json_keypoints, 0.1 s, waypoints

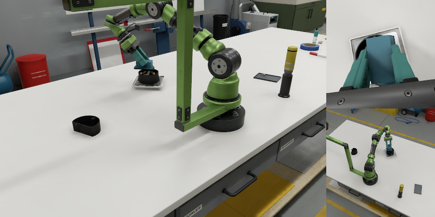R 454 -7 880, -47 -40 -78, -64 77 -1, 36. Camera -573 751 1269, 69 -58 -44, -65 -76 -2
{"arm": {"points": [510.4, 41.1, 973.7, 471.6, -28.9, 880.1, 435.5, 14.3, 879.6]}}

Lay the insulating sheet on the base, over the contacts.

{"arm": {"points": [512.1, 23.3, 968.2, 463.5, -36.6, 875.7, 449.7, -22.1, 875.7]}}
